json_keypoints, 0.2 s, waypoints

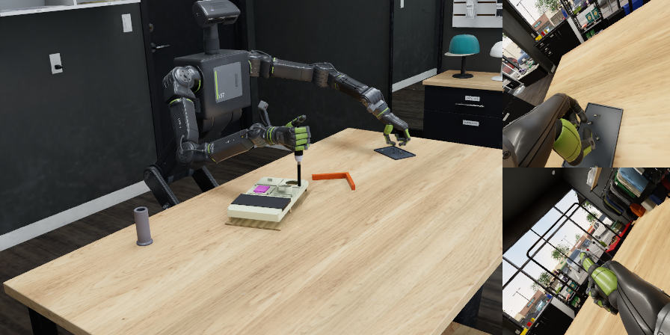R 700 -243 237, 80 59 8, 59 -81 9, 0, tips 65 95 80, 22 34 70, 5 29 64, -11 28 64, -28 40 72. L 699 316 30, 6 -6 -100, -95 -32 -3, 2, tips 18 -35 106, 18 -59 108, 7 -44 74, -10 -40 66, -21 -39 59. Base. Camera 1712 -1724 731, -62 71 -32, 76 64 -6
{"right": {"points": [603.3, -313.6, 227.8, 693.7, -234.5, 236.6, 705.4, -250.6, 238.3], "thumb": [65.5, 95.3, 79.7], "index": [22.2, 33.6, 70.4], "middle": [5.2, 28.5, 64.1], "ring": [-10.8, 27.5, 63.6], "little": [-27.9, 39.9, 72.1]}, "left": {"points": [692.1, 323.5, 149.5, 688.4, 312.6, 29.6, 709.2, 319.7, 30.3], "thumb": [17.9, -34.5, 106.0], "index": [18.4, -59.3, 107.6], "middle": [6.5, -43.6, 73.9], "ring": [-10.2, -40.3, 66.0], "little": [-21.4, -39.1, 59.2]}, "base": [0.0, 0.0, 0.000]}

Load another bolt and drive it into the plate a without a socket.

{"right": {"points": [603.1, -313.8, 223.9, 693.6, -234.9, 233.4, 705.3, -251.1, 235.0], "thumb": [64.0, 95.6, 79.5], "index": [22.0, 36.8, 65.4], "middle": [5.1, 32.9, 57.6], "ring": [-11.4, 30.3, 59.7], "little": [-27.9, 40.0, 71.1]}, "left": {"points": [696.2, 346.9, 149.1, 693.2, 338.2, 28.9, 713.6, 345.4, 29.9], "thumb": [18.0, -34.6, 106.0], "index": [18.3, -59.3, 107.5], "middle": [6.5, -43.7, 73.9], "ring": [-10.2, -40.2, 66.0], "little": [-21.2, -39.2, 59.2]}, "base": [0.0, 0.1, 0.000]}
